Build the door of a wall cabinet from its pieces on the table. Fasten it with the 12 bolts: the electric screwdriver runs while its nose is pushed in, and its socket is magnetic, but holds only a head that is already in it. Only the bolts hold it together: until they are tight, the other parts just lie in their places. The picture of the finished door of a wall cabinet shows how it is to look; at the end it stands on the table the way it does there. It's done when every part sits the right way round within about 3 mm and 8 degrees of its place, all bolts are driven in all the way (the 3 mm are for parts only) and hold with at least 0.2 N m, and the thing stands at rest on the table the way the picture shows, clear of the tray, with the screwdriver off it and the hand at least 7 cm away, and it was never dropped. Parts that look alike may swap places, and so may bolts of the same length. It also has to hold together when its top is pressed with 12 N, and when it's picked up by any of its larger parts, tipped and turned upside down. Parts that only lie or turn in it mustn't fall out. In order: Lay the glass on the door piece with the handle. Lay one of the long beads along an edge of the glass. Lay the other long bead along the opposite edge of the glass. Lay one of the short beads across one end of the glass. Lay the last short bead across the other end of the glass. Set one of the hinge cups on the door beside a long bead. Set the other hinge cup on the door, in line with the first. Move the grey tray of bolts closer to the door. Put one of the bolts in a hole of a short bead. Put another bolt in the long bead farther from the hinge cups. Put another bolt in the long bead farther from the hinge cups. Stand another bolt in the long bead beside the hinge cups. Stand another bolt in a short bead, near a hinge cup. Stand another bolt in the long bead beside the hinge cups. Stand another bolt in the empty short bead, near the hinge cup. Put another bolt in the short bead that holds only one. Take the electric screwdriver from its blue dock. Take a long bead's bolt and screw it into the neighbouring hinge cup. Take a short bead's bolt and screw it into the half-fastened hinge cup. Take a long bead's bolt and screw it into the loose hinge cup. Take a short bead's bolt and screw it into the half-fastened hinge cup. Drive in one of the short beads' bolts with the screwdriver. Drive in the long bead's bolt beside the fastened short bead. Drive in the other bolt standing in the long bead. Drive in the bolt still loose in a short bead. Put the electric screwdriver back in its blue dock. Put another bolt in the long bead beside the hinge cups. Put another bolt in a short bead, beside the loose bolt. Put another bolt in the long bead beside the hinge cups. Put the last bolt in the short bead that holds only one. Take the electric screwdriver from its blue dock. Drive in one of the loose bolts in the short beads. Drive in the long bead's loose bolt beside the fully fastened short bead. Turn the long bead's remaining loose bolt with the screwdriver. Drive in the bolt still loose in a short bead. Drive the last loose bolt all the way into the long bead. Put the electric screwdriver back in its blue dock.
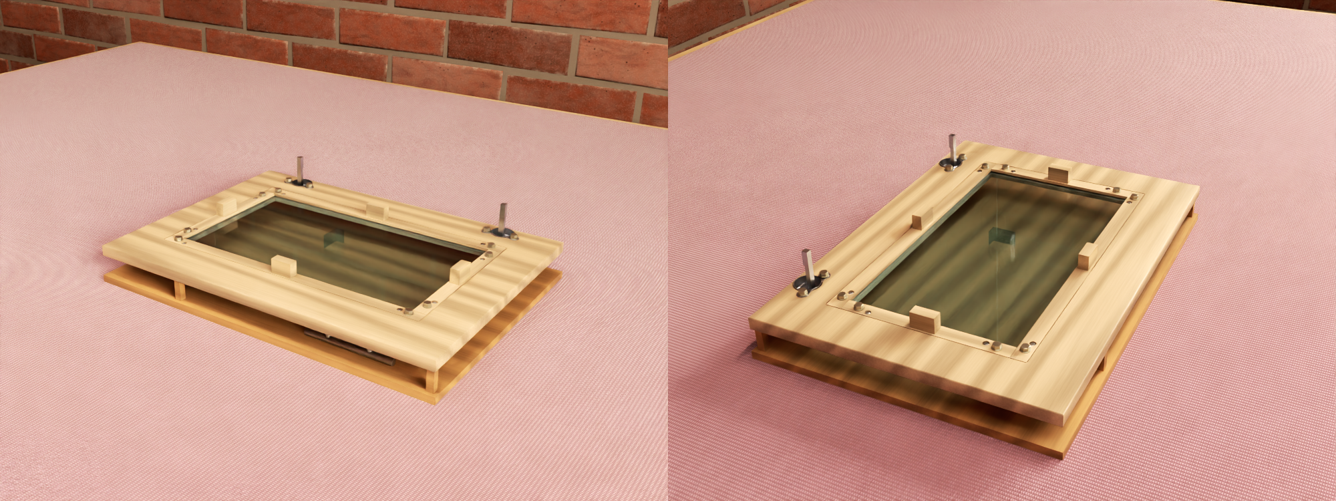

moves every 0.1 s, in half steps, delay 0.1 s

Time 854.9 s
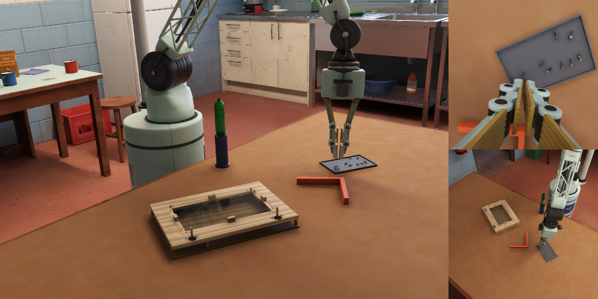C520 R583627579495599488597502478004e532443620

R568514539501506496500
R552520529501504498500
R529518514
R512514505
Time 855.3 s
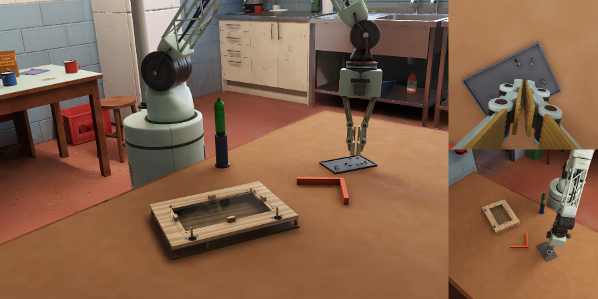C520 R599630588495599487596501472004e542449625

R500506500501500496500
R500502500
hold
hold
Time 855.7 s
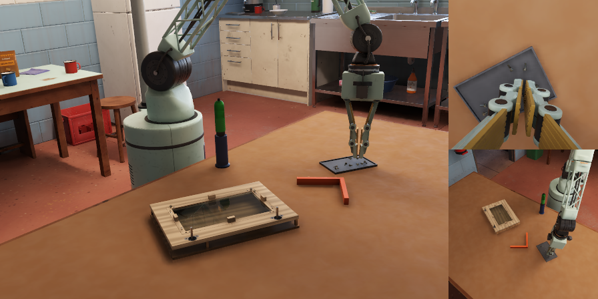C520 R599631588496599488596500471004e542449625

hold
hold
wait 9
R499500504
R500502508
